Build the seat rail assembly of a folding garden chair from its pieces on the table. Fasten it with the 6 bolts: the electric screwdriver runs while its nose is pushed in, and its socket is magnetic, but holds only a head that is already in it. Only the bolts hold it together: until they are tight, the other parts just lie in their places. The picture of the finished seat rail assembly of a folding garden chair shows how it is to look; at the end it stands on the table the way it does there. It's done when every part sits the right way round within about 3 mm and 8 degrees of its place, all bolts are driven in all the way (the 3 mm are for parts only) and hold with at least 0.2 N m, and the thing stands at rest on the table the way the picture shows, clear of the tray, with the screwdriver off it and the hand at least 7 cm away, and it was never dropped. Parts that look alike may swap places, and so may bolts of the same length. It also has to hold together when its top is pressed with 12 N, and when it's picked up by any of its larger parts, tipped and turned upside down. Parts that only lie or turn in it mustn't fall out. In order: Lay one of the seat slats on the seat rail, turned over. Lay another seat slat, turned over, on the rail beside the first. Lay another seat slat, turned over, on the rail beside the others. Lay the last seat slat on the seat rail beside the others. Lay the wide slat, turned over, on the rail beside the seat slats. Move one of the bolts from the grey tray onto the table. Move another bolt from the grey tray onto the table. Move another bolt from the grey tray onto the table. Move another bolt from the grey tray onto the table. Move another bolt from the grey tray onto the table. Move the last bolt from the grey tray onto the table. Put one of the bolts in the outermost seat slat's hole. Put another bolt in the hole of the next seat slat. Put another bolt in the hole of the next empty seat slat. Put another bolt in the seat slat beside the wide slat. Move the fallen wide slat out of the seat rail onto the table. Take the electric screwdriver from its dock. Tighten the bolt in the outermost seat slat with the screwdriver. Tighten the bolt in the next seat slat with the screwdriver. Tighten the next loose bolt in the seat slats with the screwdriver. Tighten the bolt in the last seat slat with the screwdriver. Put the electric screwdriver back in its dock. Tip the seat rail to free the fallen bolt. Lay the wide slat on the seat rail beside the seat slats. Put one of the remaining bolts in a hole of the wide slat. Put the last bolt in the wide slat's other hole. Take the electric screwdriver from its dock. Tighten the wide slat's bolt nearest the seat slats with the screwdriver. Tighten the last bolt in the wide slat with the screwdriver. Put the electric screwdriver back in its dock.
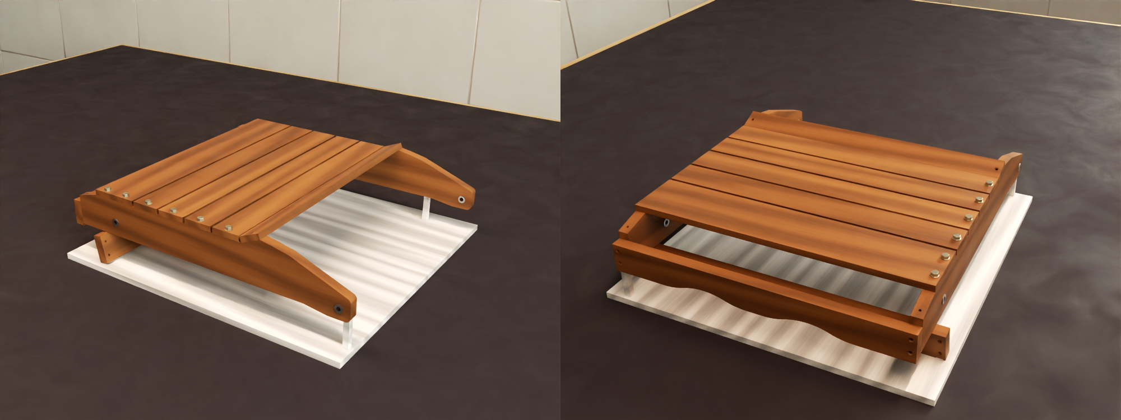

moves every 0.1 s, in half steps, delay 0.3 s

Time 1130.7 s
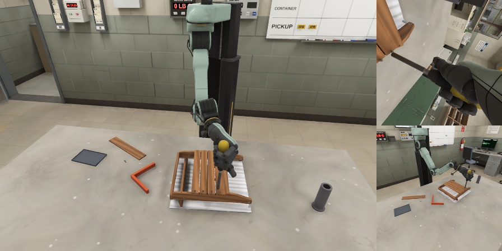C532 R520633392455534418589515457000t579615595i528541588m507539585r486535573e518651523

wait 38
R500500500
R504502498
R507506495
R509508492
R508506493
R505502497
hold
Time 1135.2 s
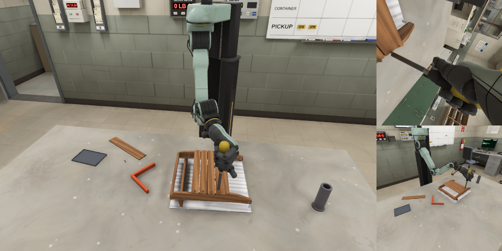C532 R521634391455534418589515457000t579615595i528541588m507539585r486535573e518651523

R499498502
hold
hold
R499500502
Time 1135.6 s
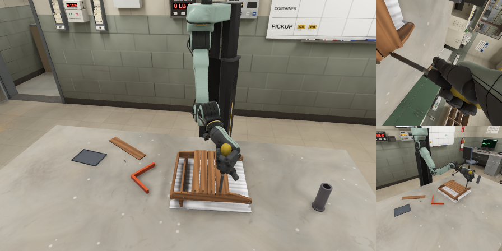C532 R522635390455534418589515457000t579615595i528541588m507539585r486535573e519651523

R499502502
hold
hold
hold
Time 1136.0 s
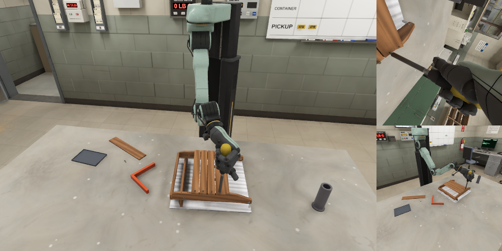C532 R522636390455534418589515457000t579615595i528541588m507539585r486535573e519651523

R500498503
hold
R500500500
R500504500
R499508502
R499510502
